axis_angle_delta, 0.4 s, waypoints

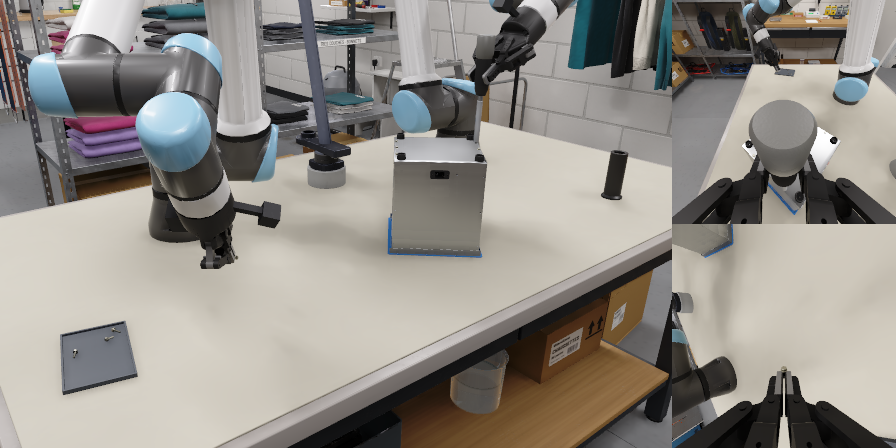R 473 -522 135, -44 38 -81, 64 -50 -58, 2. L 430 75 332, 0 -82 -57, -100 0 0, 29. Camera 1220 -866 521, -74 54 -39, 59 81 0

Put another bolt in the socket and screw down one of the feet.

right position: 0.0 4.9 1.3; rotation: 0.63 0.04 0.77 25.5; gripper: 0.0
left position: 0.0 0.0 -0.2; rotation: 0.77 0.56 -0.31 0.2; gripper: 1.9
